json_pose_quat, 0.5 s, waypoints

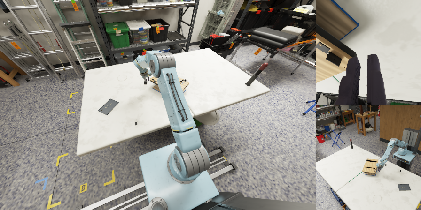R 735 0 129, 18 -20 -96, 1 98 -20, 11. Base. Camera 11 159 709, 59 -21 -78, -34 -94 0
{"arm": {"position": [0.735, 0.000, 0.129], "rotation": [0.093, -0.003, 0.990, -0.102], "gripper": 0.011}, "base": [0.000, 0.000, 0.000]}

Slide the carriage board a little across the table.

{"arm": {"position": [0.754, -0.102, 0.151], "rotation": [0.046, 0.312, 0.948, -0.027]}}
